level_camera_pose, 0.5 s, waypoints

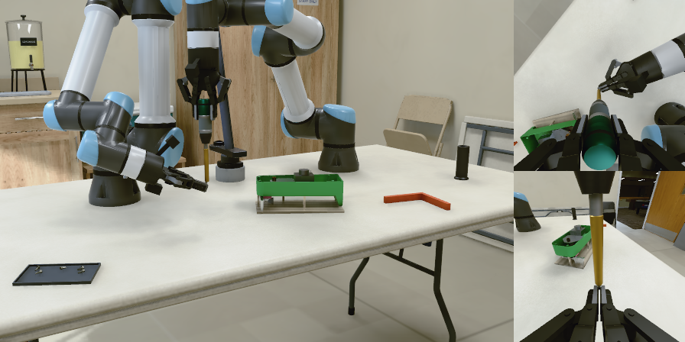R -150 346 1411, 89 39 24, 27 0 -96, 2. L -129 159 1421, 0 100 -1, -97 0 24, 33. Camera 452, 0 21 98, 100 0 0
R462586603589539524527500404002 L468540605500600499403500524033

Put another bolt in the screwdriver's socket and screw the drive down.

R462586603589539524527500404000 L468541605500600499403500524023
